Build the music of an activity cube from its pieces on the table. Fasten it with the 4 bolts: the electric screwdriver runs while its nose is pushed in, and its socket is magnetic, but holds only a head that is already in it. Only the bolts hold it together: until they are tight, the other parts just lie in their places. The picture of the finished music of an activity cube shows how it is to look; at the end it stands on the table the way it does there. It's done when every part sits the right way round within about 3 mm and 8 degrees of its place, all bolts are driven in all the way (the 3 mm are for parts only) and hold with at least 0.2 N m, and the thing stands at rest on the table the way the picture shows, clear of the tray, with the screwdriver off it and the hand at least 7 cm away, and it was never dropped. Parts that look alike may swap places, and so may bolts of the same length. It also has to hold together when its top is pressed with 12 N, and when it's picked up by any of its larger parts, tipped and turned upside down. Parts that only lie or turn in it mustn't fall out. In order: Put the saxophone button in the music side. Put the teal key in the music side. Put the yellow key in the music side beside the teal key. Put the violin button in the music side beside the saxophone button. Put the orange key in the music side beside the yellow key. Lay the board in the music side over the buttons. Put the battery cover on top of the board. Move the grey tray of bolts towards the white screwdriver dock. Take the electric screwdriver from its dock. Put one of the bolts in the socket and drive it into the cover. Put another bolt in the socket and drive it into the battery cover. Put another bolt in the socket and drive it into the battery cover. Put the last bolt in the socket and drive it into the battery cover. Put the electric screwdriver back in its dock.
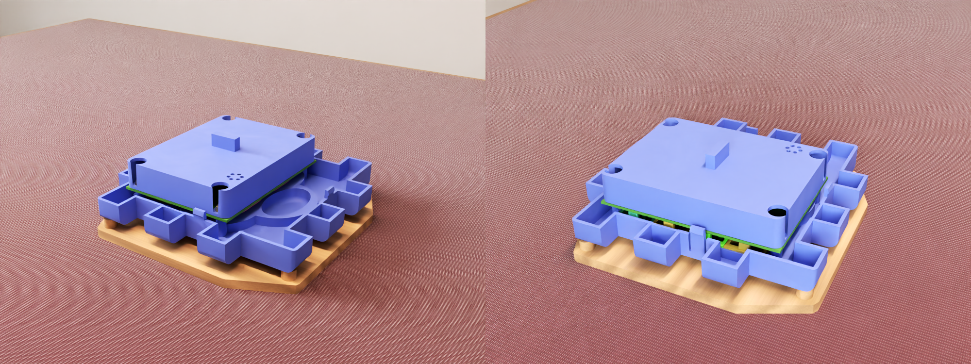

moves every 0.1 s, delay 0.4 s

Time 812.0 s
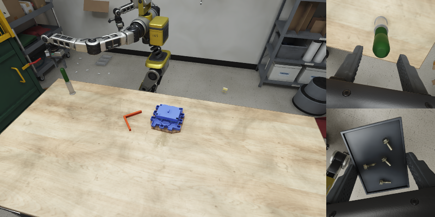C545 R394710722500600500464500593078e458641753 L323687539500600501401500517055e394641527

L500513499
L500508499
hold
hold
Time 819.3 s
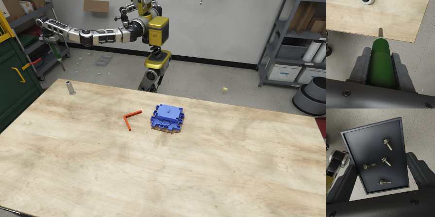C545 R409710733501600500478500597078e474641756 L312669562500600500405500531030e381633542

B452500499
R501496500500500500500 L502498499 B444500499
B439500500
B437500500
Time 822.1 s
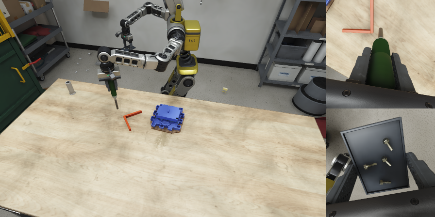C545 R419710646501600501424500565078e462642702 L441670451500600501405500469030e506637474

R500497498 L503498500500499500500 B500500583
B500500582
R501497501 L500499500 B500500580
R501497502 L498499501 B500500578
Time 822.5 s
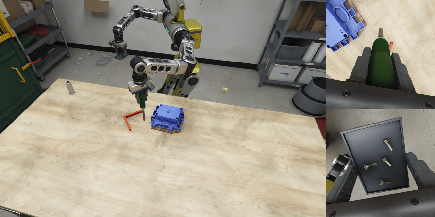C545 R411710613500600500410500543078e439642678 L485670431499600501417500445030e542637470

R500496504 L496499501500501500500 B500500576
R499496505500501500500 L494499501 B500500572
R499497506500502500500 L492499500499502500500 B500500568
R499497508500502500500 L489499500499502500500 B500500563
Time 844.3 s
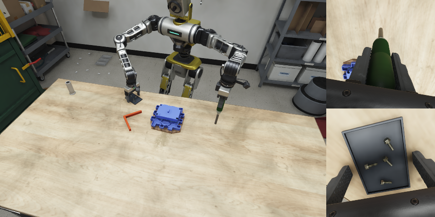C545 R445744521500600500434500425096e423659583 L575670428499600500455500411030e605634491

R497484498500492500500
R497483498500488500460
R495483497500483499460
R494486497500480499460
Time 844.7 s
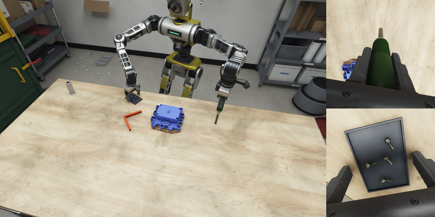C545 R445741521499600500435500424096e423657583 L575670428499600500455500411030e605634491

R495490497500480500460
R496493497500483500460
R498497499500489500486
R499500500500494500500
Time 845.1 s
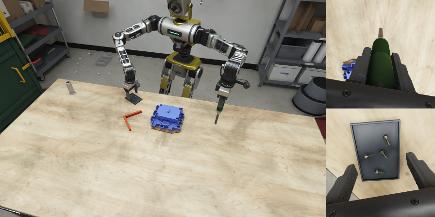C545 R444734520500600500450500414063e422655584 L575670428499600500455500411030e605634491

hold
hold
hold
hold
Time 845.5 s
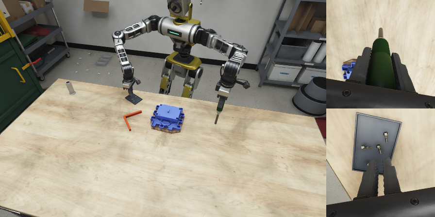C545 R442731519500600500473500404010e421653584 L575670428499600500455500411030e605634491

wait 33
R500506500
R499513500
R499519500
R499520500
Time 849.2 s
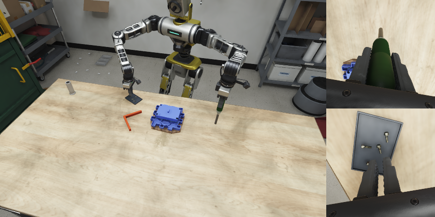C545 R442731519500600500474500403010e421653584 L575670428499600500455500411030e605634491

R500518501
R500513500
R501508500
R500505500
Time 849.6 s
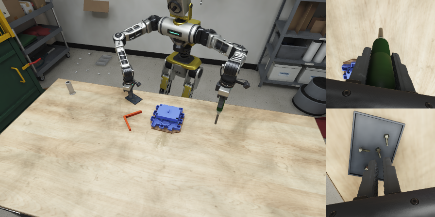C545 R441739519500600500474501403010e423657583 L575670428499600500455500411030e605634491

R499504500
R500503501
hold
hold
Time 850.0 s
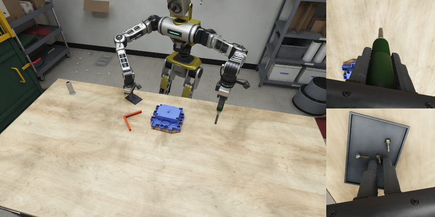C545 R442743519500600500474500403010e424659583 L575670428499600500455500411030e605634491

hold
R500501500500500500490
hold
hold
hold
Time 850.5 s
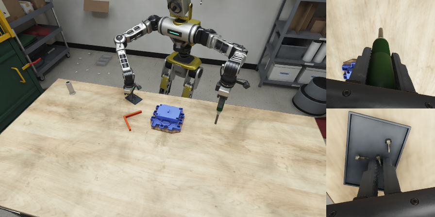C545 R442743519500600500474500403010e424659583 L575670428499600500455500411030e605634491

hold
hold
hold
hold
hold
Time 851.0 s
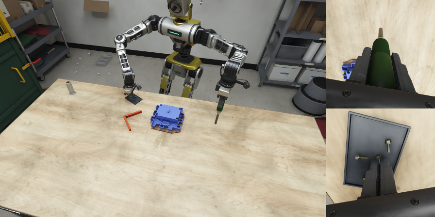C545 R442743519500600500474500403003e424659583 L575670428499600500455500411030e605634491

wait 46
R500500500 L499499501
R500498500 L494499503500502500500
R501494500 L488499507500504500500
R501488498499501499500 L479498513500508500500
R502485497497502497500 L470498518500513500500
R506485495494503494500 L464499522500516500500
R509487494491505491500 L461499525500516500500
R510490492489506488500 L460498526500515500500
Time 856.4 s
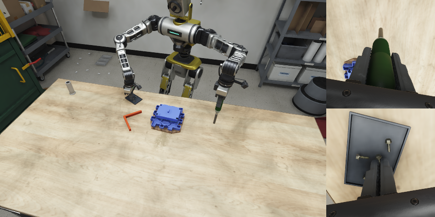C545 R442742519500600500474500403003e424659583 L573670429499600500452500412030e605634491

R511491490487507487500 L460498525500515500500
R512492488487508486500 L461498523500514500500
R514492488487507485500 L461497522501513500500
R515492487488507485500 L461497523501512500500
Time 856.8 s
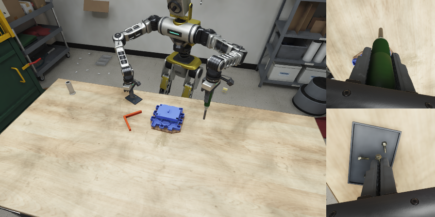C545 R444736517508599491469494405003e421657587 L558669438500600500434500425030e604635490

R515493485488507485500 L461498524500512500500
R515494484488507484500 L462499525500512500500e480495496
R515495484488506484500 L462498525500512500500
R515494484489506484500 L461497525500512500500
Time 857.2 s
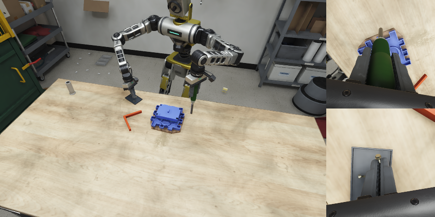C545 R450732512527592471457485411003e418661595 L541669448500600500420500440030e597635488

R516493485489505484500 L460497525500512501500
R517493485489505483500 L461497524500512501500e473489499
R516493486490505483500 L463498523500512500500
R515493486490504483500 L462499523500512500500
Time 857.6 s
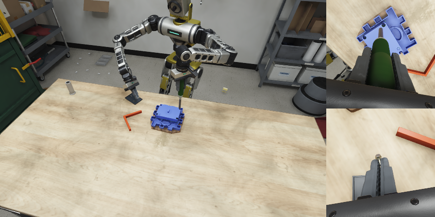C545 R456730505543577453444481419003e418667599 L524668459500600500410500456030e587633486

R513495486490504483500 L461503525500513500500
R513496487490503482500 L461504526500514500500
R513496488491503482500 L462504526500514500500
R511497489491502484500 L461503524500516500500
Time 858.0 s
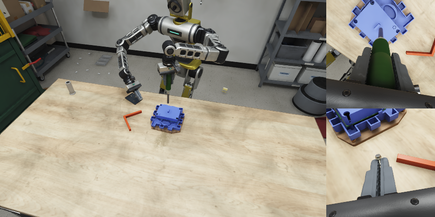C545 R464726498557553437433486427003e424680602 L505668471500600500403500476030e571630485

R509498490492502487500 L462504522500518500500
R507498493495501490500 L465507521500520501500
R504498496497501494500 L472509518500519501500
R502499499 L482508512500514500500
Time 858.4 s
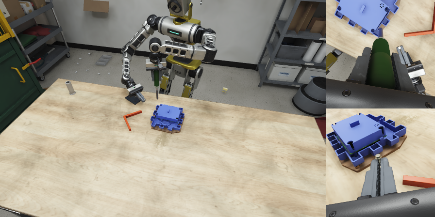C545 R469724492564530429427494432003e432690602 L490669481501600500400501494030e559630487

L491505507500508500500
L496502503500504501500
hold
hold
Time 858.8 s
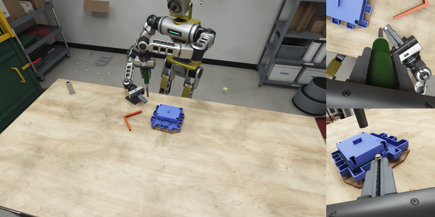C545 R472723489566513426425500433003e440696599 L475672490501600500403500522030e545631491

hold
hold
hold
hold
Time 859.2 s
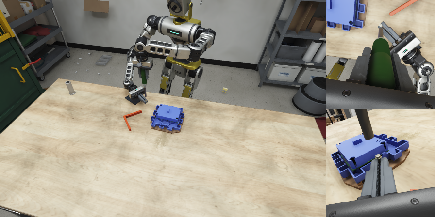C545 R472723489566513426425500434003e441697600 L472674491500600500405500530030e543631492

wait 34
L499501499
L499503499
L499507498
L500509498
L500510499
L500508499
L500506499
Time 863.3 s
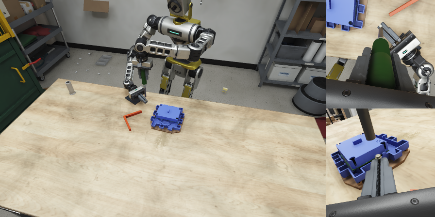C545 R472723489566513426425500434003e440697600 L472675491500600500405500530030e543632492

L501504499
L501503500
L501502500
L500503500
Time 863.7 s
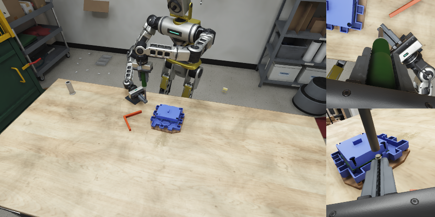C545 R472723489566513426425500434003e440697600 L471679490500600500405500530030e543634492

L500502500500502500500
L500501500500508500500
L500500500500518500500
L500500500500532500500
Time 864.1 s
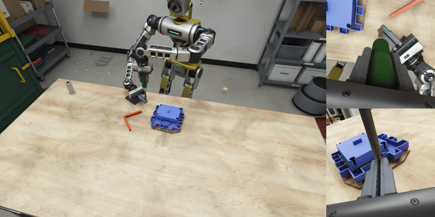C545 R472723489566513426425500434003e440697600 L472681490500600500405500530030e543635492

L500500500500543500500
L500500500500548500500
L500500500500550500500
L500501500500551500500
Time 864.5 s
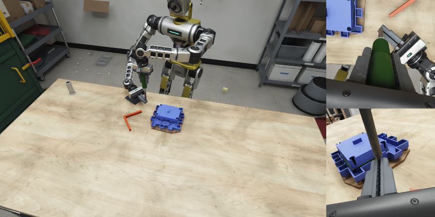C545 R472724489566513426425500434003e440697600 L472682490500600501413500549030e543635492

R500499500 L500501501500549501500
L500501500500545501500
L499501500500536500500
L499502500501519500500
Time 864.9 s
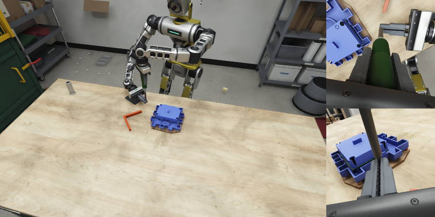C545 R472723489566513426425499434003e440697600 L472682490501600500458500591030e543635492

hold
hold
L500501501
hold
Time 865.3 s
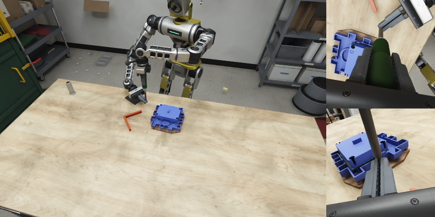C545 R472724489566514426425500434003e440697600 L472682490501600499523500597030e543636492

hold
hold
hold
hold
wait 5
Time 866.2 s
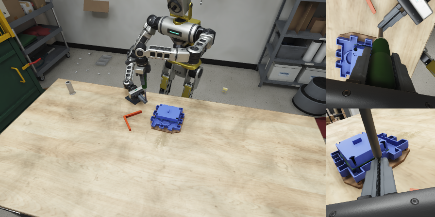C545 R472724489566514426425500434003e440697600 L472682490501600500527500596030e542636492

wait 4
L500501501500498501500
L500501500500493500500
L499500500500484500500
L499500500500469500500
L500501500500457501500
L500501499500451501500
L500501499500449501500
L500501500500448500500
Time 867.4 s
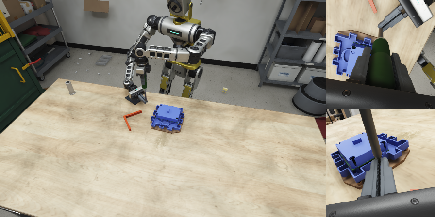C545 R472723489566514426425500434003e440697599 L471682490502600499511500599030e542635492

L500500500500450500500
L500500500500454500500
L500501500500463500500
L500501500500479500500
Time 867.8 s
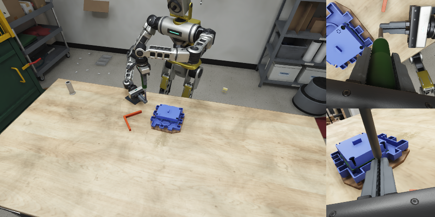C545 R472723489566513426425500434003e440697599 L472682490501600501450500587030e542636492

hold
hold
hold
hold
